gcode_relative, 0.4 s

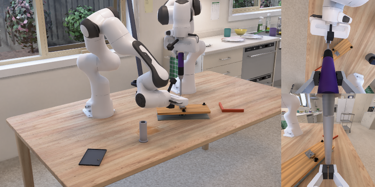R 510 -128 179, -8 98 -19, 100 9 0, 1. L 509 -118 400, 0 -1 -100, -98 -21 0, 30. Camera 1762 -1279 768, -77 55 -31, 59 81 -2

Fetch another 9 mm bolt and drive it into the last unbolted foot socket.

T1 G91 G1 X0.0 Y0.0 Z0.0 A0.0 B0.0 C0.0 S0.1
T2 G91 G1 X-0.3 Y-0.5 Z-0.6 A0.5 B0.1 C2.3 S0.0
